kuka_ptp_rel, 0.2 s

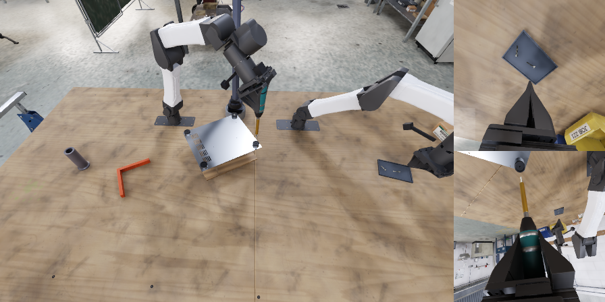R joints 62 15 60 62 90 0, 269 92 277, 32 61 -72, -88 48 1, 33. L joints -51 49 45 85 89 -33, 320 650 76, 2 0 -100, -29 96 0, 0. Camera 806 51 719, -62 -8 -78, -8 100 -4

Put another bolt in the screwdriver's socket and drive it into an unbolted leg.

R: PTP_REL {A1 0.00, A2 0.00, A3 -0.03, A4 0.06, A5 0.00, A6 0.02}
R: GRIP(22.9)
L: PTP_REL {A1 -0.30, A2 3.24, A3 -4.53, A4 1.92, A5 0.74, A6 -1.13}
